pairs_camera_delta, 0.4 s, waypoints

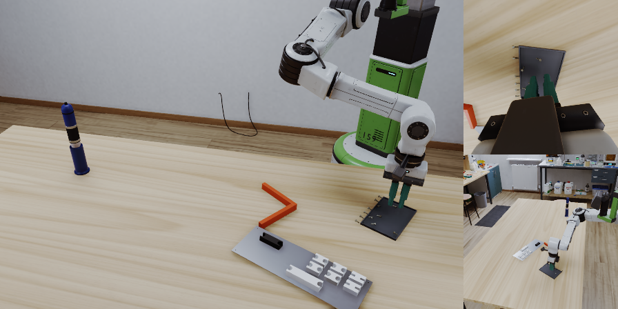R 437 123 1068, -2 87 50, 92 22 -34, 15. Base. Camera 721, 0 -85 -53

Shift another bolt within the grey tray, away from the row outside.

position x=+9 y=-6 z=+21 rotation rx=-4.2 ry=-25.9 rz=-17.7
